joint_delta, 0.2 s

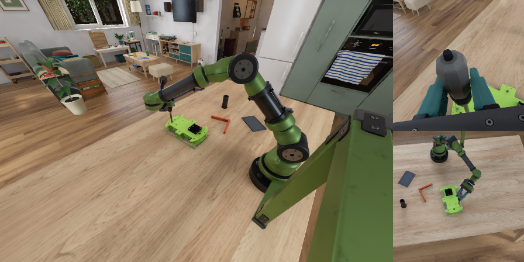R joints -16 40 18 81 -103 88 -93, 559 87 207, 55 -67 -49, -77 -64 2, 36. Camera 37 439 553, 50 -54 -67, -73 -68 0

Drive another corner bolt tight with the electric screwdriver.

R496545487422501498472464
